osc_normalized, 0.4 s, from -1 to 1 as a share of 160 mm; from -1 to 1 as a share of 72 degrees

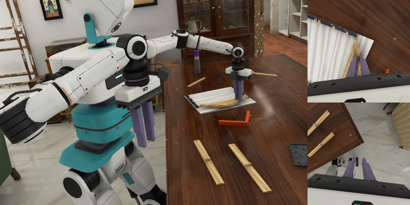R 375 -242 268, 0 0 -100, -16 -99 0, 27. L 386 646 33, 0 0 -100, 95 -32 0, 11. Base. Camera 795 -832 663, -50 78 -37, 86 49 -13

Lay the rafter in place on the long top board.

[0.000, 0.000, 0.000, 0.000, 0.000, 0.000, 0.58, 0.000, 0.000, 0.019, 0.000, 0.000, 0.000, 0.62, 0.000, 0.000, 0.000]
